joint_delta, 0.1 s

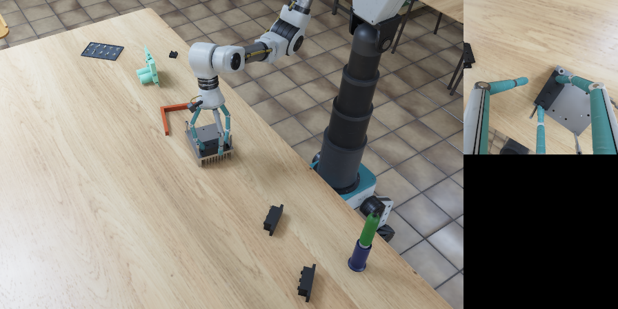R joints 22 -1 -22 92 20 -103 127, 550 -36 74, 4 26 -96, -17 -95 -26, 65, tips 0 -36 199, 35 20 200, -35 20 200. Torso joints 483. Base. Camera 1092 882 1141, -38 -58 -72, -84 54 1

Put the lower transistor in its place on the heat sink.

R499500500497500503499485t500500500i455492487m547495487
